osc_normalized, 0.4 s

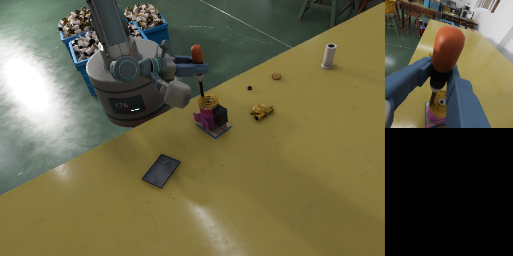R 336 354 234, -36 87 -33, 93 38 0, 28. Base. Camera 1142 394 781, -70 -10 -71, -1 99 -13

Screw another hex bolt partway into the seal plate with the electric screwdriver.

[0.002, 0.001, 0.020, 0.000, 0.000, 0.000, 1.00, 0.000, 0.000, 0.000]
